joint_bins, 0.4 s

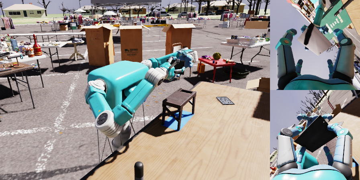R joints 70 49 -28 110 -58 40 -23, 420 -20 449, 0 100 -1, -1 -1 -100, 80, tips 0 -47 123, 50 0 123, 0 47 123, -50 0 123. L joints 95 71 -67 112 5 28 104, 420 40 450, 0 -100 0, 0 0 -100, 120, tips 0 67 123, 67 0 123, 0 -66 123, -67 0 123. Torso joints 350. Base. Camera 825 -938 722, -55 75 -38, 81 58 -2

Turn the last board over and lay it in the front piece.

130 127 126 128 126 126 129 162 128 128 128 128 128 128 128 128 128 128 128 128 128 128 128 128 128 128 128 244 128 128 128 128 128 128 128 128 128 128 128 128 128 128 128 128
